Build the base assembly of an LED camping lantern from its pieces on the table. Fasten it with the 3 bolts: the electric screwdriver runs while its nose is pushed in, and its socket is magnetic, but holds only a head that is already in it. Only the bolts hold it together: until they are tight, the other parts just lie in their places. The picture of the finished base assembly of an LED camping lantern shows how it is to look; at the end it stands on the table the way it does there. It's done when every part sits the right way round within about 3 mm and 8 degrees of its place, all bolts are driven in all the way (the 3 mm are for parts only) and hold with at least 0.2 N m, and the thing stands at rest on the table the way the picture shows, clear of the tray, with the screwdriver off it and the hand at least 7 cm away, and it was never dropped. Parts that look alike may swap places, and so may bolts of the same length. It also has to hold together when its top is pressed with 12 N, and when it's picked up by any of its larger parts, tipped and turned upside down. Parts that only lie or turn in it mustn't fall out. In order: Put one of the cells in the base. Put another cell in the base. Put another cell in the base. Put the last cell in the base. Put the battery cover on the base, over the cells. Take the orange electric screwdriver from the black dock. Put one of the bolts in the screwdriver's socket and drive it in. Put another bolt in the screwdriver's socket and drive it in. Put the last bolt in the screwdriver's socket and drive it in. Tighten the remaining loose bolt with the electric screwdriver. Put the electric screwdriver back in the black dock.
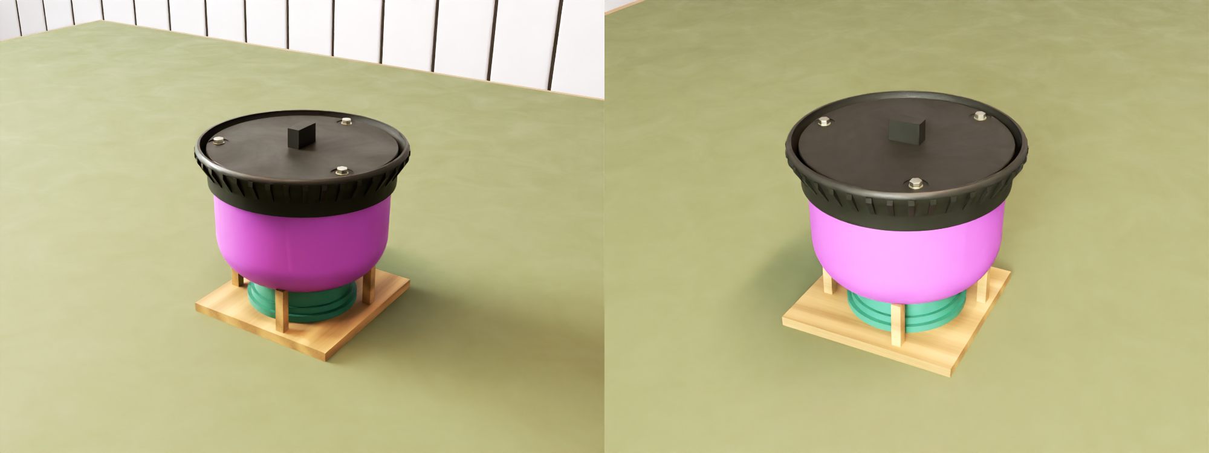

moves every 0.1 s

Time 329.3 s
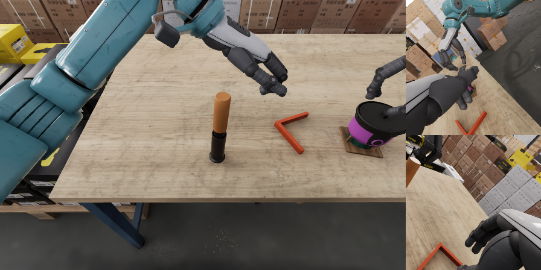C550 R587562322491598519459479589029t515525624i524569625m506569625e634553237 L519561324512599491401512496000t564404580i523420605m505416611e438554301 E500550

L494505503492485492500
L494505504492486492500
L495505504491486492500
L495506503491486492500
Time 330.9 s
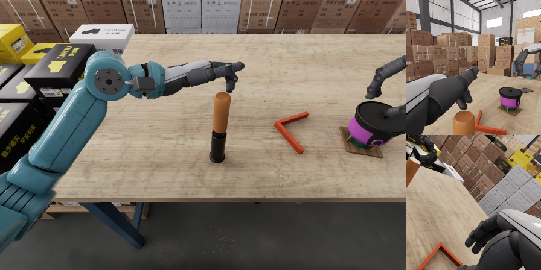C550 R587562322491598519459479589029t515525624i524569625m506569625e634553237 L512569328571566477447529420000t564404580i523420605m505416611e419586282 E500550

L495507502491489489500
L495508502491489488500
L494510502491489488500
L494511502490490488500m499501500
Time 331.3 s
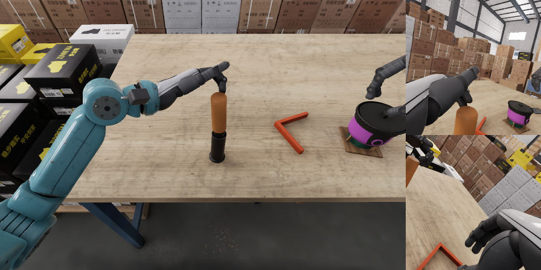C550 R587562322491598519459479589029t515525624i524569625m506569625e634553237 L510572329586548483468525408000t564404580i523419605m506415611e418595273 E500550

L494511502490490488500m498502500
L495509502491490488500m499501500
L494512502490490488500
L493514504490490487500i498502500
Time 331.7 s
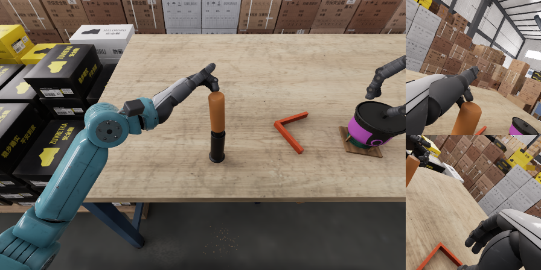C550 R587562323491598519459479589029t515525624i524569625m506569625e634553238 L509572330595531490484520403000t564404580i525418605m504415611e420602264 E500550

L493517504489490487500i498503500m500502499
L494520504489491488500
L494522504488492487500i496504499m500503499
L494525504487492487500i494505499m500504499e510512473
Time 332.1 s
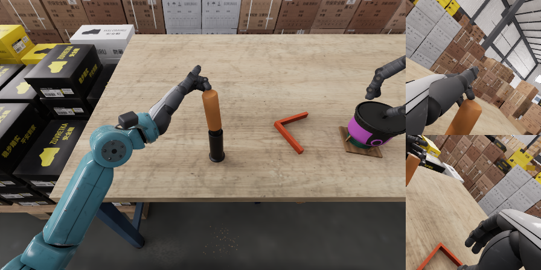C550 R587562323491598519459479589029t515525624i524569625m506569625e634553238 L506572332600506502501511401000t564404580i529416606m505413611e425608254 E500550

L495527505487493487500i493506498m500505499e505509476
L496531504487494486500i492507498m500506500e503508478
L497534504486495486500i491508497m500507500
L498537504485496486500i490509496m500508500
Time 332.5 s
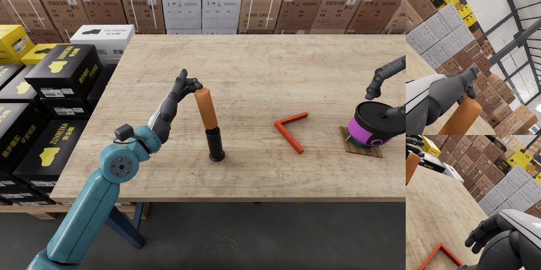C550 R587562323491598519459479589029t515525624i524569625m506569625e634554238 L503572334598486511512505401000t564404580i531416607m506412611e426611247 E500550

R500502503 L501502502500500501500i489510495m499509499
Li488511494m499510499
Li490511494m499509499
R500498499 Li494507496
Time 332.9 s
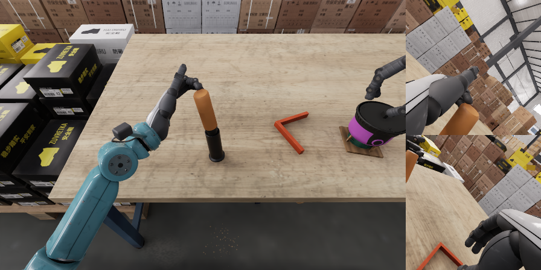C550 R587562322491598519459479589029t515525624i524569625m506569625e634553237 L503569333598486511512509401000t564404580i522423604m504420610e426610247 E500550

L501511500
L501512502i496504498m501501500
L502511502i496502499m501499500
L502511501496501501500i497501499m501498500
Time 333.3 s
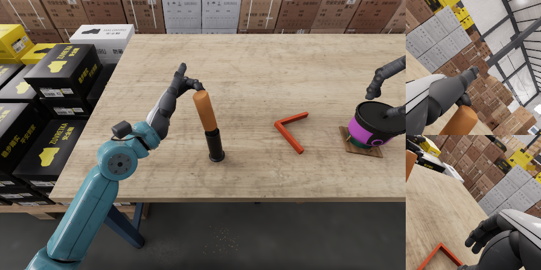C550 R587562322491598519459479589029t515525624i524569625m506569625e634553238 L503569334598486511512508401000t564404580i519424603m505420611e427610248 E500550

L501510501i497500500m500497500
L501510501i498499500m500497500
L501508501i498499500m500497500
L501507501i499499500
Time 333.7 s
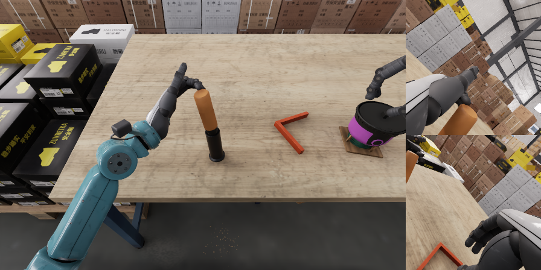C550 R587562322491598519459479589029t515525624i524569625m506569625e634553237 L503569334599486510512507401000t564404580i519421604m505417611e427610248 E500550

L501506501
L501505501i500499500
L500504501m500500501
hold
Li500501500
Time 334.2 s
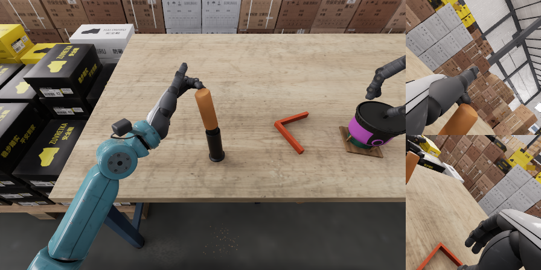C550 R587562322491598519459479589029t515525624i524569625m506569625e634553237 L503569334599487510511506401000t564404580i520420604m505415611e428610248 E500550

Li501501500
hold
Li502500500m500501499
hold
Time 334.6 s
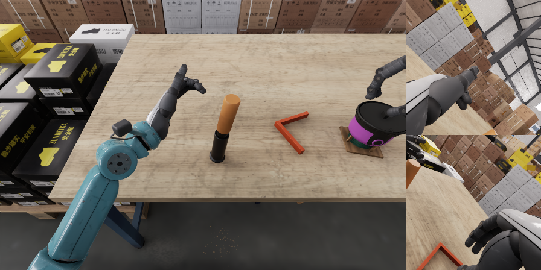C550 R587562322491598519459479589029t515525624i524569625m506569625e634553237 L503570334599487511511505401000t564404580i521420605m505416611e428611247 E500550

hold
hold
hold
hold
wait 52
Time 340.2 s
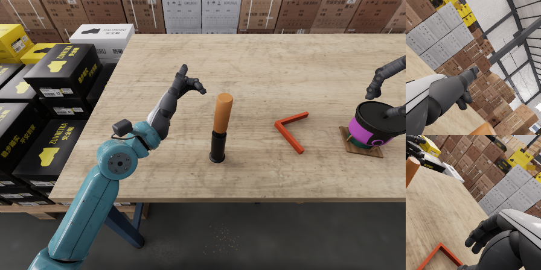C550 R587562322491598519459479589029t515525624i524569625m506569625e634553237 L503570334599487511511505401000t564404580i523420605m505416611e428611247 E500550

hold
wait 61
L500506500498500497500e496500498
L499515501495499494500
L498522501492498491500
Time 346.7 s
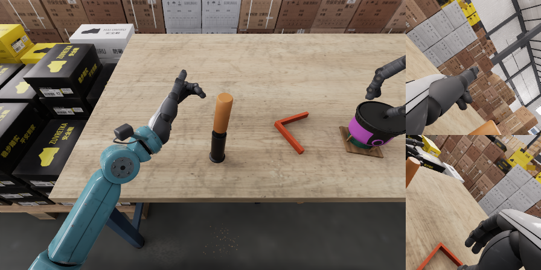C550 R587562322491598519459479589029t515525624i524569625m506569625e634553237 L503572334598483511512502401000t564404580i523420605m505416611e427611246 E500550

L498525500491497489500e498502486
L498522500492498489500
L498518500493499492500
L499511501496499495500
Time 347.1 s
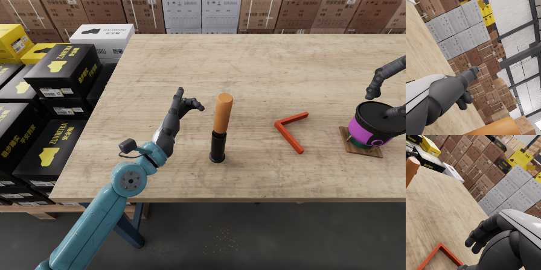C550 R587562322491598519459479589029t515525624i524569625m506569625e634553237 L502582334594471517514487402000t564404580i523420605m505416611e425611242 E500550

hold
hold
hold
hold
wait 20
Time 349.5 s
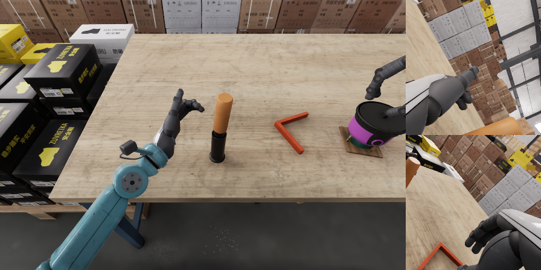C550 R587562322491598519459479589029t515525624i524569625m506569625e634553237 L502582334594470518514487402000t564404580i523420605m505416611e425611242 E500550

L505499500500500501500
L513496501
L521493502501500502500
L524492502502500503500
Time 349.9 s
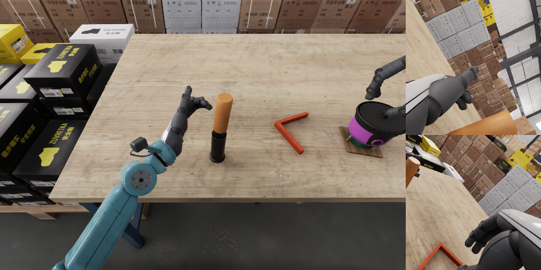C550 R587562322491598519459479589029t515525624i524569625m506569625e634553237 L508580335594472517515488402000t564404580i523420605m505416611e432613242 E500550

L525492501502500503500
L525492498501500502500
L522493494
L518494491500500501500e519501492
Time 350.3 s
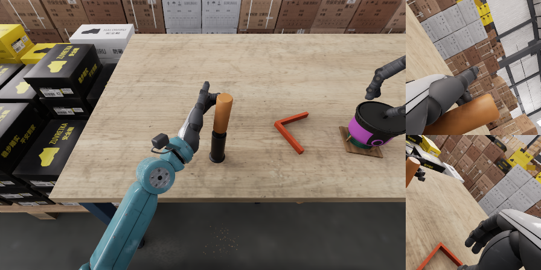C550 R587562322491598519459479589029t515525624i524569625m506569625e634553237 L518577334595474517515490402000t564404580i523420605m505416611e445613241 E500550

L513495489e510501493
L509497488
L505499489e502501492
L504498491
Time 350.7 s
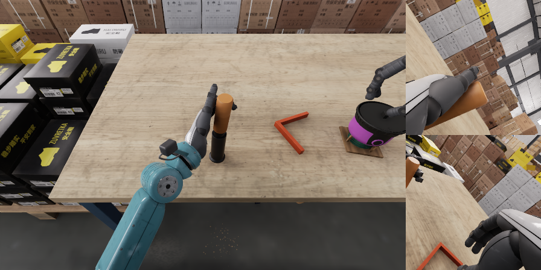C550 R587562322491598519459479589029t515525624i524569625m506569625e634553237 L521576329595474517515490402000t564404580i523420605m505416611e448613237 E500550

L501499494501500498500e495500497
L498499496502500496500i500502499m500502499
L496500498502500495500i500506496m500507495
L496500498502500495500t499500500i500507495m500507495
